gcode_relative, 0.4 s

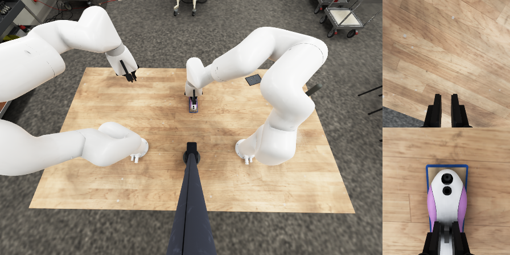R 390 -7 64, 0 0 -100, -5 100 0, 14. L 378 317 261, 0 0 -100, -46 89 0, 12. Camera -104 1 782, 36 0 -93, 1 -100 0

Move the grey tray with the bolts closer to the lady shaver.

T1 G91 G1 X5.7 Y-8.8 Z28.0 A-0.1 B0.0 C-1.4 S54.0
